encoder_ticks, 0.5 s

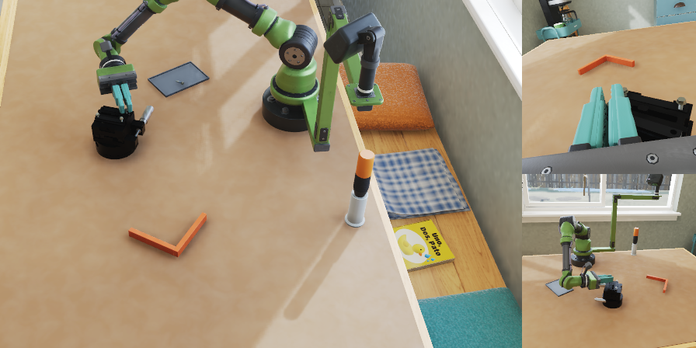R joints 23 58 13 80 18 117 2, 447 85 123, -20 97 -13, 98 20 2, 8. Camera 364 1585 1354, -13 -70 -70, -99 14 4
2310,2710,2200,2958,2250,3382,2066,8

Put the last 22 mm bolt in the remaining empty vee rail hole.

2310,2710,2200,2958,2250,3382,2066,23
